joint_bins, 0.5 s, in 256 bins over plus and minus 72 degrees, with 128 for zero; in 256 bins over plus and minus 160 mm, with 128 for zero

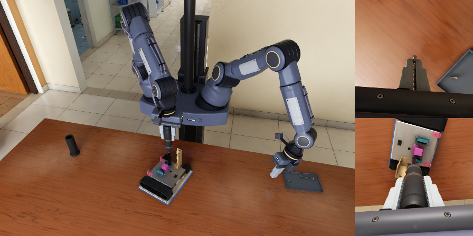R joints -40 41 -10 93 -12 58 40, 434 18 230, 0 0 -100, 0 -100 0, 32. L joints 29 41 -26 93 25 46 -32, 379 458 56, 7 -30 -95, -55 79 -28, 2. Torso joints 535. Base. Camera 1143 244 915, -76 -20 -62, -24 97 -1

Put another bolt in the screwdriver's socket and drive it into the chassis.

128 128 128 128 128 128 128 0 123 133 132 141 158 136 179 1 128 128 128 128
